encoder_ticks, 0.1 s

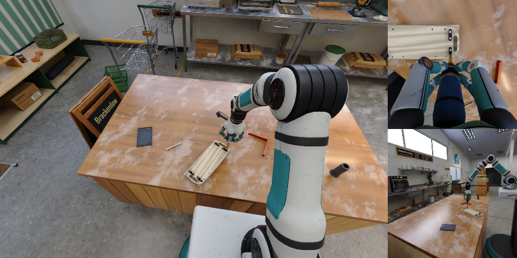R joints -9 34 108 -1 37 95, 575 79 153, 3 0 -100, 7 -100 0, 26, tips 0 -27 146, 20 -8 146, 10 14 145, -13 15 146, -24 -8 146. Torso joints 720. Base. Camera 17 198 900, 61 9 -78, 15 -99 0
1947,2435,3272,2040,2464,3130,26,0,-27,146,20,-8,146,10,14,145,-13,15,146,-24,-8,146,720,0,0,2048

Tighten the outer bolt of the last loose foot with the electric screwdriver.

1948,2440,3270,2042,2462,3129,12,1,4,126,-20,3,113,-12,-15,117,10,-19,113,18,2,112,720,0,0,2048
